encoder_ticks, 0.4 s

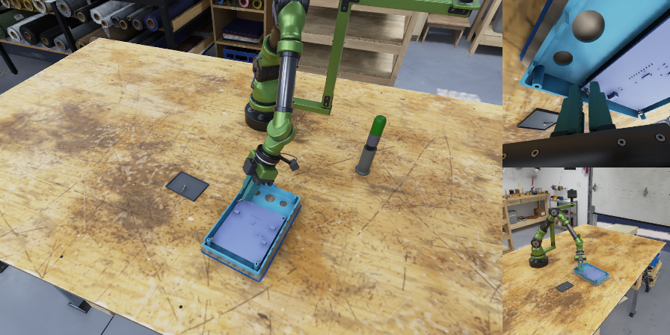R joints -40 30 -18 116 -43 34 93, 417 84 808, 33 -32 -89, 74 67 4, 13. Camera 924 304 1481, -65 -26 -72, -36 93 -2
1598,2384,1839,3364,1556,2440,3104,13

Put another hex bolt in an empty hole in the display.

1635,2370,1868,3357,1582,2454,3045,13
